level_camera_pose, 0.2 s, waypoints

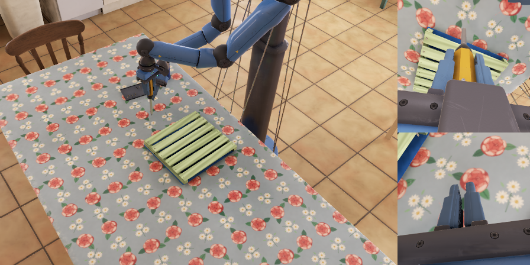R -204 1339 1461, -32 58 -75, -93 -3 37, 10. L -190 1173 1327, 0 100 0, 60 0 80, 29. Base. Camera 1414, 2 74 68, 100 -2 0
R449835615468558425407497537010 L453793582500600500560500580029 B500500500

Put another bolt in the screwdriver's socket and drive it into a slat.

R445837630484591462405496531010 L458796562500600499560500580000
